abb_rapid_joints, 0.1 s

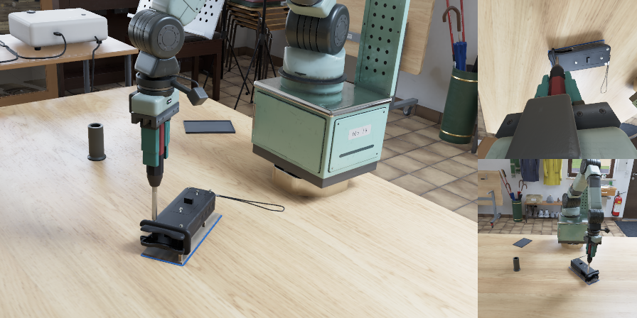R joints -19 38 -12 101 11 41 59, 488 57 962, 0 0 -100, -85 -53 0, 30. Camera 1019 914 1405, -59 -70 -40, -78 63 6
MoveAbsJ [-19.1,38.5,-12.3,101.3,11.4,41.2,59.1], vmax, fine, tool0;
g_MoveTo 29.6;

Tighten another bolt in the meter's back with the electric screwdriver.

MoveAbsJ [-19.2,38.4,-12.4,101.1,11.3,41.5,59.2], vmax, fine, tool0;
g_MoveTo 0.0;
